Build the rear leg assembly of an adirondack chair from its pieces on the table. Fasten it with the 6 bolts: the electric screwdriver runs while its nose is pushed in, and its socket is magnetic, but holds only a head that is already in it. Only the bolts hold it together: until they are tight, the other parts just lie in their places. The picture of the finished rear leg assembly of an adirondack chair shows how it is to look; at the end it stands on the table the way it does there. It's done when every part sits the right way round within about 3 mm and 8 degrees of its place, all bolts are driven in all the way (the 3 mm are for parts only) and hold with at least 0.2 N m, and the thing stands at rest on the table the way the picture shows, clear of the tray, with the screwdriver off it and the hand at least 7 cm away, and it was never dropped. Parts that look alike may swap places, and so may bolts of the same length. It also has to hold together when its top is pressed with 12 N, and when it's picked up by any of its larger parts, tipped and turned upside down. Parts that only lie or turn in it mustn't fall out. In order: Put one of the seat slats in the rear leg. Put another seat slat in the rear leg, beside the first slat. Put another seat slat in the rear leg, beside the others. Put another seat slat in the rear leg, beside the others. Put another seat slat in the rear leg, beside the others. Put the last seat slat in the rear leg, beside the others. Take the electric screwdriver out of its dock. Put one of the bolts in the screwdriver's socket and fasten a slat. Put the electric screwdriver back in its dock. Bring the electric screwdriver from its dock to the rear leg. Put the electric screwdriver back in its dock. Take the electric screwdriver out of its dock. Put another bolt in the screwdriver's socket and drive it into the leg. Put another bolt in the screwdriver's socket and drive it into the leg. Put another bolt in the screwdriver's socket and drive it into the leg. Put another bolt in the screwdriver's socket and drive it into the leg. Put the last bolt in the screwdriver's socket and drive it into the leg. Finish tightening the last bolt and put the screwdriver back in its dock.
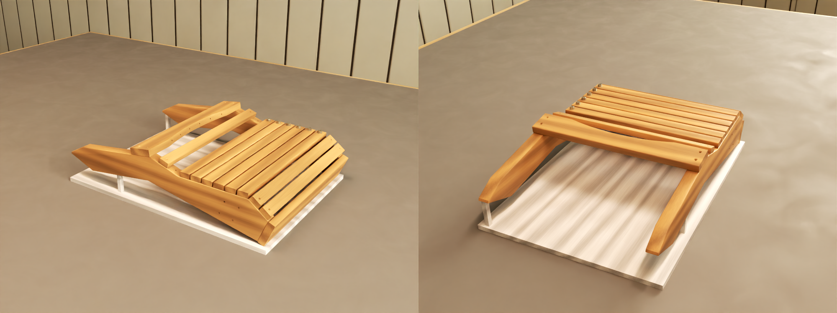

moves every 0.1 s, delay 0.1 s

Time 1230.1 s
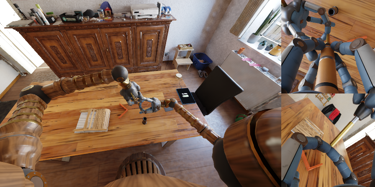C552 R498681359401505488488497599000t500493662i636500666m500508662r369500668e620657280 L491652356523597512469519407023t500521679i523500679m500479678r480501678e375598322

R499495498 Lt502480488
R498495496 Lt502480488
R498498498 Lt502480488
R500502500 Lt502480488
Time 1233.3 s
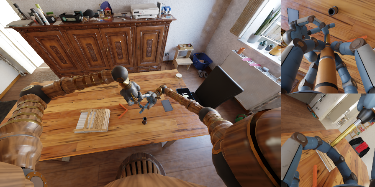C552 R498681359424505436436499576000t500493662i636500666m500508662r369500668e605643321 L491652356523597512469519407023t500521679i523500679m500479678r480501678e375598322

R498495497 Lt502480488
Lt502480488
R500499498 Lt502480488
R501503499500499500500 Lt502480488
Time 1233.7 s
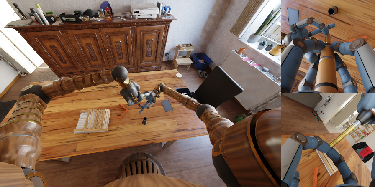C552 R497680358427505432432500573000t500493662i636500666m500508663r369500668e604642323 L491652355523597512469519407023t500521679i523500679m500479678r480501678e375598321

R500503500500494500500 Lt502480488
R498501500500487500500 Lt502480488
R497498499500487500500 Lt502480488
R498496498e486490515 Lt502480488
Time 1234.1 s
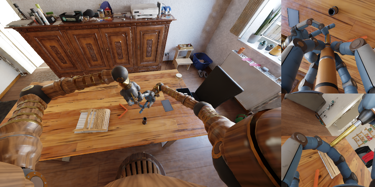C552 R498681359434505425425500566000t500493663i636500666m501508663r369500668e598640329 L491652356523597512469519407023t500521679i523500679m500479678r480501678e375598321

R499495497 Lt502480488i467500478
R500496497 Lt502480488
R501499498 Lt502480488i466500478
R501502499 Lt502480488
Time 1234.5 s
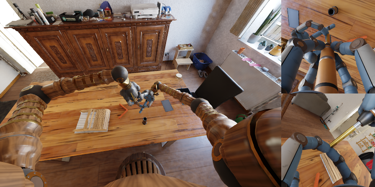C552 R498680358438505422422500562000t500493662i636500666m499508663r369500668e595638332 L491652355523597512469519407023t500521679i523500679m500479678r480501678e375598321

R500505499499500500500 Lt502480488m501528482
R500507499499500502500 Lt502480488
R500510499499500503500 Lt502480488i466501478
R499511498499500503500 Lt502480488
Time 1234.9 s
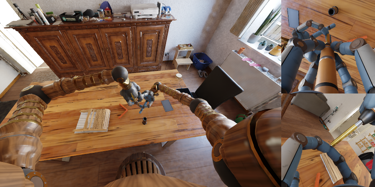C552 R498682359438503422422499562000t500493662i636500666m501508663r369500668e594639332 L491653356523596512469519407023t500521679i523500679m500479678r480501678e375598321

R499508498499500502500 Lt502480488
Rt500501499i502500498m499498499 Lt502480488
Lt502480488
Lt502480488
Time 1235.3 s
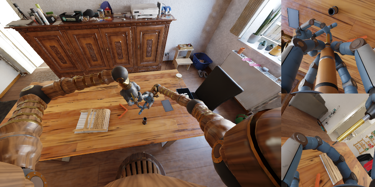C552 R498686358438500422422498562000t500493662i636500666m501507662r369500668e590641332 L491652356523596512469519407023t500521679i523500679m500479678r480501678e376598321

Lt502480488
Lt502480488
Lt502480488
Lt502480488
Lt502480488i467500478
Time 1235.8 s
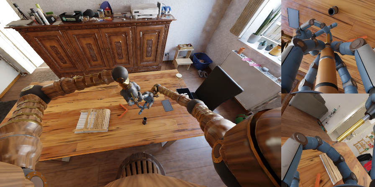C552 R498686358438500422422498562000t500493662i633500668m500507662r369500668e590640332 L491652356523596512469519407023t500521679i523500679m500479678r480501678e375598321

Lt502480488
Lt502480488r531500478
Lt502480488
Lt502480488
Lt502480489r531501479
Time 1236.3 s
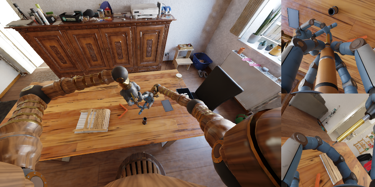C552 R498686358438500422422498562000t500493662i633500668m500507662r369500668e590641332 L491652356523596512469519407023t500521679i523500679m500479678r480500678e375598321

Lt502480489i467500479
Lt502480489
Lt502480488
Lt502480488m500528482
Lt502480488
Lt502480488
Lt502480488i466500478
Lt502480488
Lt502480488
Lt502480488i467500478
Lt502480488
Lt502480488
Lt502480488
Lt502480488
Lt502480488
Ri503500497 Lt502480488
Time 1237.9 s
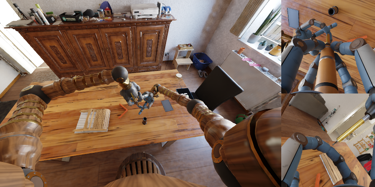C552 R498686358438500422422498562000t500493662i633500668m500507662r369500668e590641332 L491652356523596512469519407023t500521679i523500679m500479678r480500678e375598321

Rt500499499m500500499r498500499 Lt502480488
Rt500494500i506500496m500506500r493500496 Lt502480488
Rt500490501i514500488m500510501r490500493 Lt502480488
Rt500491501i514500489m500510501r489500492 Lt502480488
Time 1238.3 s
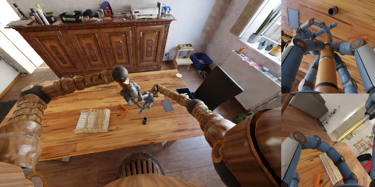C552 R498686358438500422422498562000t500489662i633500668m500509661r364500665e590640332 L491652356523596512469519407023t500521679i523500679m500479678r480500678e375598321

Rr492500493 Lt502480488
Ri508500493 Lt502480488
Rt500499500i504500496 Lt502480488
Lt502480488
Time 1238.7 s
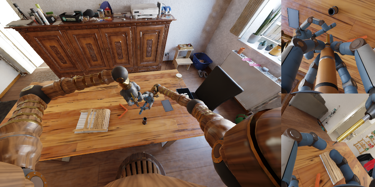C552 R498686358438500422422498562016t500482663i645500659m500517662r358500661e590641332 L491652356523596512469519407023t500521679i523500679m500479678r480500678e375598321

Rr497500497 Lt502480488
Ri504500497r497500497 Lt502480488
Rr497500497 Lt502480488
Ri502500498r494500494 Lt502480488
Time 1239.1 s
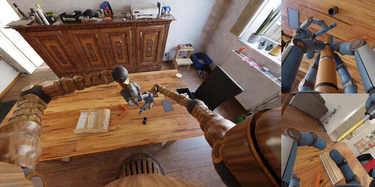C552 R498686358438500422422498562016t500482663i645500659m500518662r361500663e590640332 L491652356523596512469519407023t500521679i523500679m500479678r480500678e375598321

Lt502480488
Lt502480488
Lt502480488
Lt502480488
Lt502480488
Lt502480488
Lt502480488
Lt502480488
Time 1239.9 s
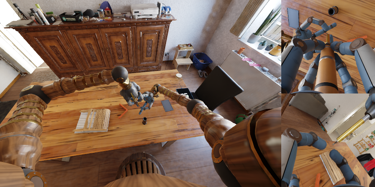C552 R498686358438500422422498562016t500482663i646500658m500518662r360500663e590641332 L491652356523596512469519407023t500521679i523500679m500479678r480500678e375598321

Lt502480488
Lt502480488
Lt502480488
Lt502480488
Lt502480488
Lt502480488
Lt502480488
Lt502480488
Lt502480488
Lt502480488
Lt502480488
Lt502480488
Lt502480488
Lt502480488
Lt502480488
Lt502480488
Lt502480488
Lt502480488
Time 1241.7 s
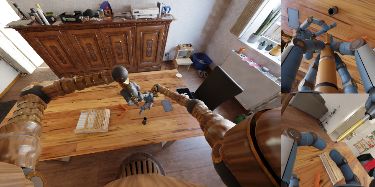C552 R498686358438500422422498562016t500482663i646500658m500518662r360500663e590641332 L491652356523596512469519407023t500521679i523500679m500479678r480500678e375598321

Lt502480488
Lt502480488
Lt502480488
Lt502480488
Lt502480488
Lt502480488
Lt502480488
Lt502480488
Lt502480488
Lt502480488
Lt502480488
Lt502480488
Lt502480488
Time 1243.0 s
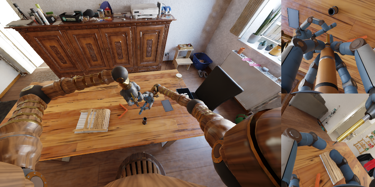C552 R498686358438500422422498562016t500482663i646500658m500518662r360500663e590641332 L491652356523596512469519407023t500521679i523500679m500479678r480500678e375598321

Lt502480488
Lt502480488
Lt502480488
Lt502480488
Lt502480488
Lt502480488
Lt502480488
Lt502480488
Lt502480488
Lt502480488
Lt502480488
Lt502480488
Lt502480488
Lt502480488
Lt502480488
Lt502480488
Lt502480488
Lt502480488
R502499501 Lt502480488
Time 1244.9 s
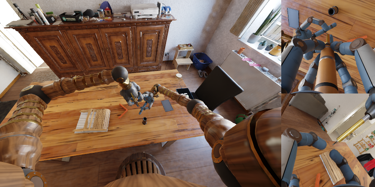C552 R498686358438500422422498562016t500482663i646500658m500518662r360500663e590641332 L491652356523596512469519407023t500521679i523500679m500479678r480500678e375598321

R505499505 Lt502480488
R509499509 Lt502480488
R512499513 Lt502480488
R518498516501500499500 Lt502480488
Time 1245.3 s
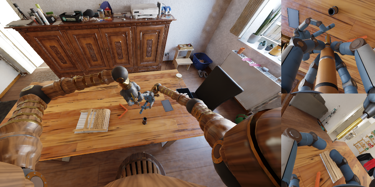C552 R501686362438500422422498562016t500482663i646500658m500518662r360500663e588639334 L491652356523596512469519407023t500521679i523500679m500479678r480500678e375598321

R525497517503500497500t500502500m500498500e499485514 Lt502480488
R533495514506500495500t500501500m500499500r494500495 L498499499t502480488
R540493511509500493500t500503498i497500503m500496497r496500497 L496500500t502480488
R547492506512499491500t500504497i492500506m500493496r501500501e538479499 L489504501500501501500t502480488
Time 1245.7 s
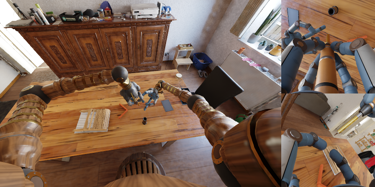C553 R511685369438506422422498563014t500483663i646500658m500517662r359500662e592634337 L491652356523596512469519407023t500521679i523500679m500479678r480500678e375598321

R552490503514499490500t500505497m500493496r508500506 L480508503500503502500t502480487
R554489501515500489500i492500506r509500507e549474490 L469512505500504503500t502480487
R553489500515500488500i492500506m500497499r508500506 L460516507500505503500t502480488
R553490500515499487500t500501500i492500505r508500505e543472488 L454519509499506504500t502480488e476498479
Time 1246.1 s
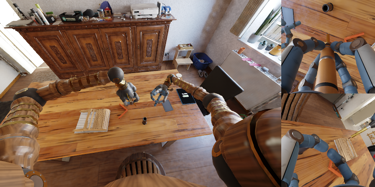C553 R533683371440531426422497562003t500488659i637500664m500510658r364500666e613625332 L482657358521597511465518408023t500521678i523500679m500479678r480501678e369598316

R553490501514499488500t500501500i492500505m500498500r508500505 L452521510499506504500t502480488
R554490502514499488500t500497504i513500490m500506505r491500493e536471485 L452522511499506504500t502480488e480497480
R555490501515499488500i514500490r485500489 L452523510499506505500t502480488m500528482
R555491500515499488500i513500490r485500489e533471480 L451522511500506505500t502480488
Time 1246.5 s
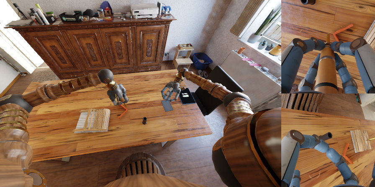C552 R558679373449557436421498561002t500488660i632500668m500509659r369500669e633612324 L462666362517598508456515412023t500521678i523500679m500479678r480501678e359598306

R554491498515500488500i506500495r492500493 L452522511500506504500t502480488
R553491498515500488500e528473476 L452521511499506504500t502480488e489496487
R553491499514499488500r498500498 L452521510499506505500t502480488
R554491500514499488500r496500496e523474476 L452521510499506505500t502480488
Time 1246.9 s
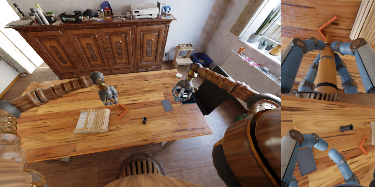C552 R582677374461578452421497561009t500485663i645500658m500514663r357500660e649600312 L440677368512599505446511416023t500521678i523500679m500479678r480501678e352597298

R554491501515500488500 L453522510499505504500t502480488
R553490499515500487500 L457520509499505503500t502480488e495498493
R552490497514499487500 L461519508499505503500t502480488
R552491497514499488500e516481469 L466517507500504503500t502480488
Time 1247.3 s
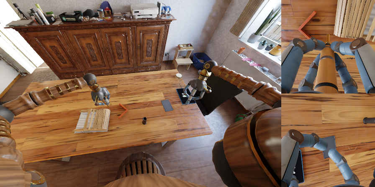C552 R610673375479594474420499559009t500485663i646500658m500514663r357500660e661588295 L418688373506600502438505422023t500521678i523500679m500479678r480501678e348597292

R550492499515500488500r495500496 L471516505500503503500t502480488
R545493499513500489500 L477513504500503503500t502480488r531500479
R538494498511500491500r497500497e508490476 L482512503500502502500t502480488
R527496499508500493500 L487509502500501501500t502480488
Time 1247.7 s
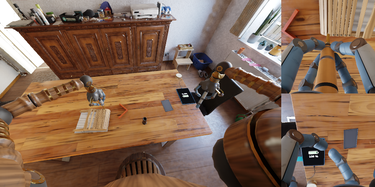C552 R630671376494599491419500559010t500485663i646500658m500514663r354500658e666584284 L407695375503600501434503425023t500521678i523500679m500479678r480501678e348598291

R517497499505500495500r501500501 L491505500500501501500t502480488
R508498499503500498500 L495502499t502480488
L498499499t502480488
Lt502480488
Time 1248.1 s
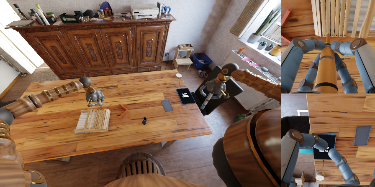C552 R640670377501600500419500559010t500485663i646500658m500514663r354500658e668582277 L403699376502600501433501426023t500521678i523500679m500479678r480501678e348599291

Lt502480488
Lt502480488
Lt502480488
Lt502480488
Lt502480488
Lt502480488
Lt502480488
Lt502480488
Lt502480488
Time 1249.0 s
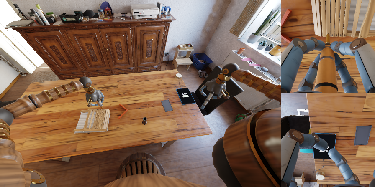C552 R639670377501600500419500559010t500485663i646500658m500514663r354500658e668582277 L403699376501600501433501426023t500521678i523500679m500479678r480501678e348599291

Lt502480488
Lt502480488
Lt502480489
Lt502480489
Lt502480488
Lt502480488
Lt502480488
Lt502480488
Lt502480488
Lt502480488
Lt502480488
Lt502480488
Lt502480488
Lt502480488
Lt502480488
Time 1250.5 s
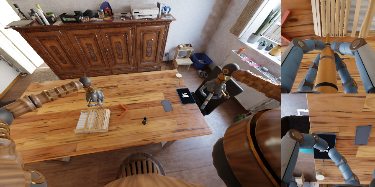C552 R639670377501600500419500559010t500485663i646500658m500514663r354500658e668582277 L403699376501600501433501426023t500521678i523500679m500479678r480501678e348599291

Lt502480488
Lt502480489
Lt502480489
Lt502480488
Lt502480488
Lt502480488
Lt502480489
Lt502480489
Lt502480488
Lt502480488
Lt502480488
Lt502480488
Lt502480488
Lt502480488
Lt502480488
Lt502480488
Lt502480488
Lt502480488
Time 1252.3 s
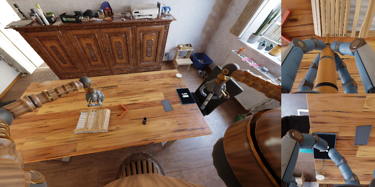C552 R639670377501600500419500559010t500485663i646500658m500514663r354500658e668582277 L403699376501600501433501426023t500521679i523500679m500479678r480500678e348599291

Lt502480488
Lt502480488
Lt502480488
Lt502480488
Lt502480488
Lt502480488
Lt502480488
Lt502480488
Lt502480488
Lt502480489r530500480
Lt502480489
Lt502480488
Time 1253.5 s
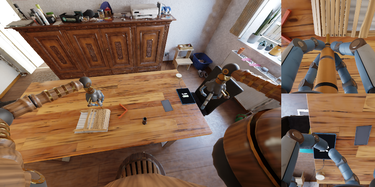C552 R639670377501600500419500559010t500485663i646500658m500514663r354500658e668582277 L403699376501600501433501426023t500521679i523500679m500479678r480500678e348599291

Lt502480488i466500478
Lt502480488
Lt502480488
Lt502480488i467500479
Lt502480488
Lt502480488i467500478
Lt502480488i466500478
Lt502480488
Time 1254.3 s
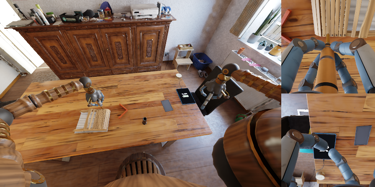C552 R639670377501600500419500559010t500485663i646500658m500514663r354500658e668582277 L403699376501600501433501426023t500521679i523500679m500478678r480500678e348599291

Lt502480488
Lt502480488i467500479
Lt502480488
Lt502480488i467500478
Lt502480488i466500478
Lt502480488
Lt502480488
Lt502480488i467500479
Lt502480488
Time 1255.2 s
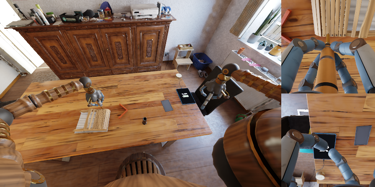C552 R639670377501600500419500559010t500485663i646500658m500514663r354500658e668582277 L403699376501600501433501426023t500521679i523500679m500478678r480500678e348599291

Lt502480488
Lt502480488i466500478
Lt502480488
Lt502480488
Lt502480488i467500479
Lt502480488
Lt502480488
Lt502480488i466500478
Lt502480488
Lt502480488
Lt502480488i467500479
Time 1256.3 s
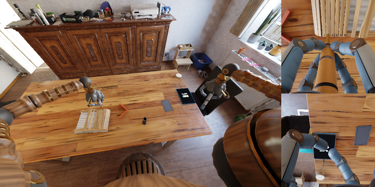C552 R639670377501600500419500559010t500485663i646500658m500514663r354500658e668582277 L403699376501600501433501426023t500521679i523500679m500478678r480500678e348599291

Lt502480488
Lt502480488
Lt502480488i466500478
Lt502480488
Lt502480488
Lt502480488i467500479
Lt502480488
Lt502480488
Lt502480488i466500478m499529482
Lt502480488
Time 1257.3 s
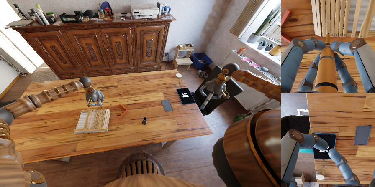C552 R639670377501600500419500559010t500485663i646500658m500514663r354500658e668582277 L403699376501600501433501426023t500521679i523500679m500478678r480500678e348599291

Lt502480488
Lt502480488
Lt502480488
Lt502480488
Lt502480488
